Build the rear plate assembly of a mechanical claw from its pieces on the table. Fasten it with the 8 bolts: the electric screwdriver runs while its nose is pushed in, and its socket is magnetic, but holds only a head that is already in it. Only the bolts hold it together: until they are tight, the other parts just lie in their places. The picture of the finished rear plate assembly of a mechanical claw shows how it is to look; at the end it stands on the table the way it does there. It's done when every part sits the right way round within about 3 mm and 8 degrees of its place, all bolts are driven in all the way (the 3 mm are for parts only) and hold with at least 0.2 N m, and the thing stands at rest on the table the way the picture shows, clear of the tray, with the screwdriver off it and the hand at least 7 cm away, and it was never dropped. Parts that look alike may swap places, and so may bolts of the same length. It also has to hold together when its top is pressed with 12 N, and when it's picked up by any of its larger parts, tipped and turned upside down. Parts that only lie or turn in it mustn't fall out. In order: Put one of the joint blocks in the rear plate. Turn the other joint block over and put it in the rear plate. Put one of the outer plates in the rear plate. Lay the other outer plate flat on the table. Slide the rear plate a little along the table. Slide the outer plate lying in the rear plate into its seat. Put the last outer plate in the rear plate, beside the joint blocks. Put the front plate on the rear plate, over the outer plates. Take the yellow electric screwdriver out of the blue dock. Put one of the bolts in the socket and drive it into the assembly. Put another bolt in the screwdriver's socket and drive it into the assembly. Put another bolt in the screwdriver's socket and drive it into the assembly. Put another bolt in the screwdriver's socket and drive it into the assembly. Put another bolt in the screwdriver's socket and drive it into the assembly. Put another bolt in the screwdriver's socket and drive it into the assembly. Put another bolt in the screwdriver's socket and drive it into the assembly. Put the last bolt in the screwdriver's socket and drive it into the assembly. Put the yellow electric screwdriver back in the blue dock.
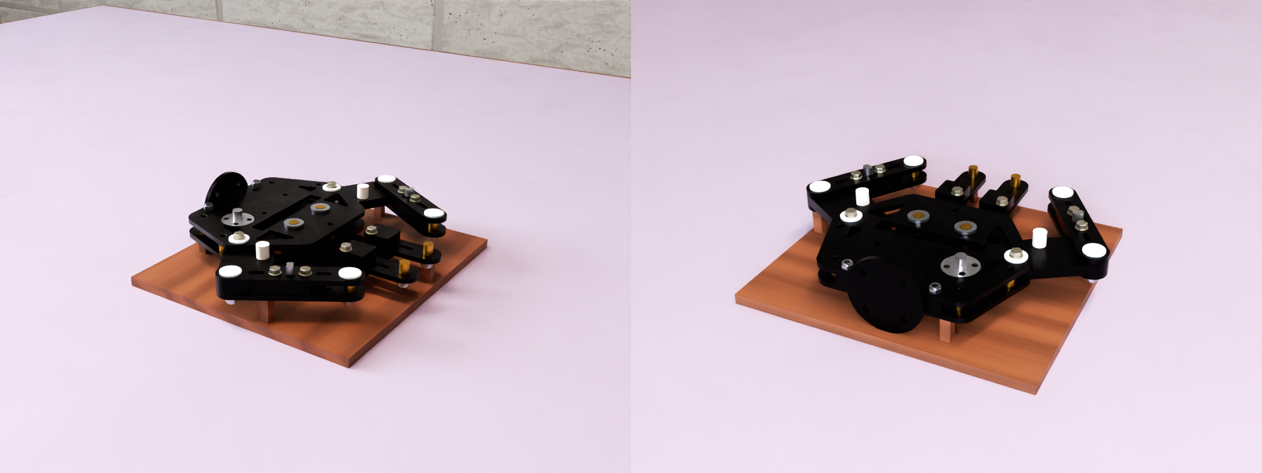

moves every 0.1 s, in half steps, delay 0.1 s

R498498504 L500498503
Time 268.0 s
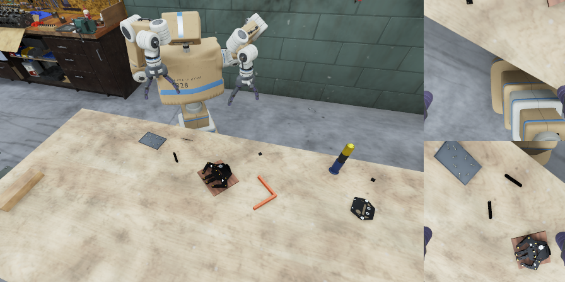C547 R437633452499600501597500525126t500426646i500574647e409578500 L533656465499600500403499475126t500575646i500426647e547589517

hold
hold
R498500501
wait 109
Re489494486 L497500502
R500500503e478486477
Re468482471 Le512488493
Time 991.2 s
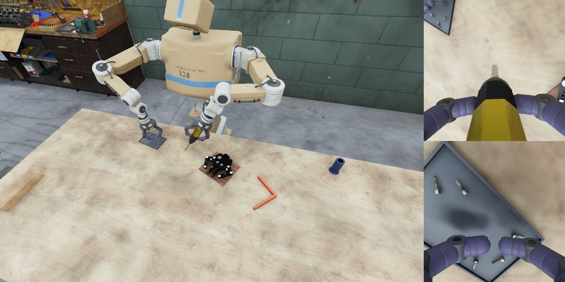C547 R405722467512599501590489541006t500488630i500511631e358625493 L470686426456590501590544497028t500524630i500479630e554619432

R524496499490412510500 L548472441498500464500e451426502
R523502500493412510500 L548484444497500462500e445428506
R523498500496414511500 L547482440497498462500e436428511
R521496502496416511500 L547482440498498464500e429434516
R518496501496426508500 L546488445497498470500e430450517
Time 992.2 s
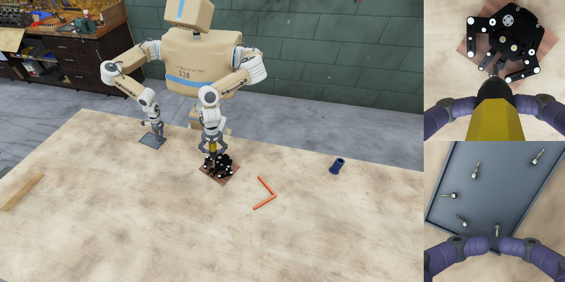C547 R412722467498600500504500600006t500488630i500511631e372620482 L493685401500600499600500497028t500523630i500479630e535599435

hold
R500496503
hold
hold
hold
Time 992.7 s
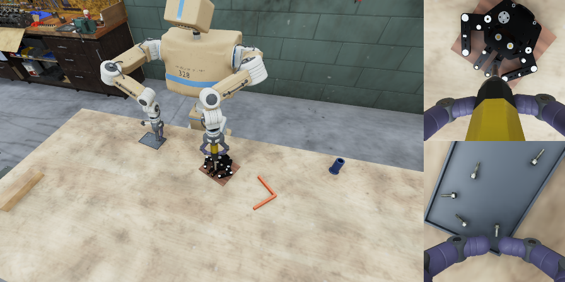C547 R412722467498600500504500600006t500488630i500511631e372620482 L494686400501600499600499497028t500523630i500479630e535599434

hold
hold
hold
hold
hold
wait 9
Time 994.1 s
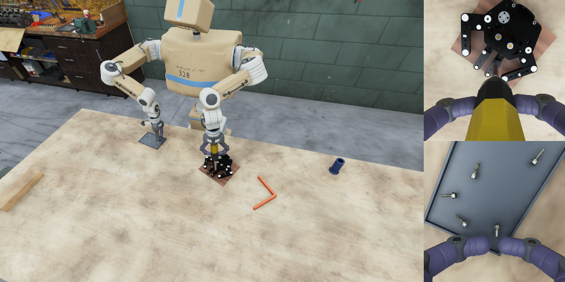C547 R412722467498600500504500600006t500488630i500511631e372620482 L494686400501600499600499497028t500523630i500479630e535599434

hold
hold
hold
hold
hold
Lt500484491
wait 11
L502496506
L500498510
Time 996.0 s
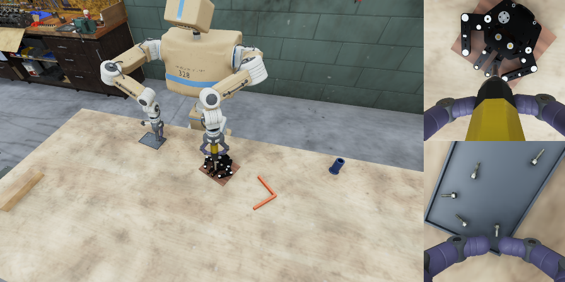C547 R412722467498600500504500600006t500488630i500511631e372620482 L494686401501600499600499497028t500523630i500479630e535599434

L500500510
L502502509
L502502506
L502500503
L502500503
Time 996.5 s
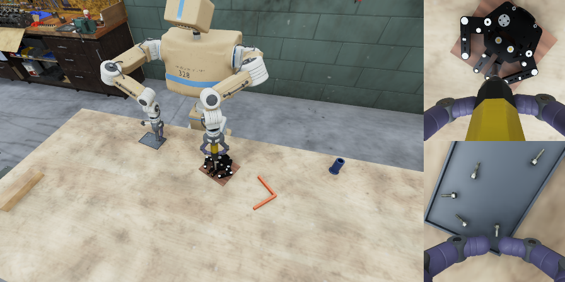C547 R412722467498600500504500600006t500488630i500511631e372620482 L494688402501600499600499497028t500523630i500479630e536600434

L502500503
L502500503
L501500502
hold
hold
